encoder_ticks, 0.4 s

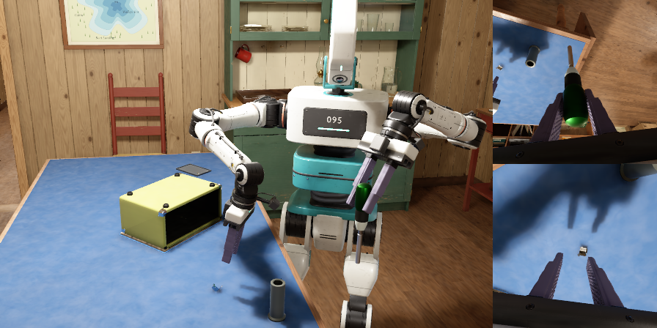R joints 94 31 -107 79 89 -87 143, 531 -239 115, -3 -22 -97, 100 -8 -1, 44. L joints 100 28 -75 69 89 -78 2, 660 112 366, 43 -34 -84, 63 78 0, 38. Torso joints 356. Base. Camera 1759 124 829, -92 -24 -33, -25 97 1
3121,2398,833,2951,3062,1057,3671,44,3182,2369,1194,2828,3066,1157,2074,38,356,0,0,2048

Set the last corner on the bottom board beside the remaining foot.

3071,2353,830,2857,3038,1095,3649,44,3183,2370,1195,2829,3066,1157,2074,0,356,0,0,2048
